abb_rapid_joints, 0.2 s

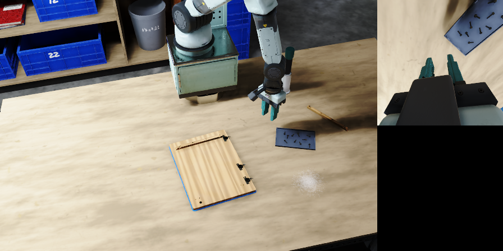R joints -27 43 11 125 -33 14 -53, 307 193 90, 0 -1 -100, 86 50 0, 32. Camera 1352 -247 1173, -70 9 -71, 18 98 -6
MoveAbsJ [-27.3,43.3,10.5,125.4,-33.2,13.7,-52.8], vmax, fine, tool0;
g_MoveTo 31.6;

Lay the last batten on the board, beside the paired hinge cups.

MoveAbsJ [-31.0,45.3,13.5,119.5,-32.5,18.0,-52.5], vmax, fine, tool0;
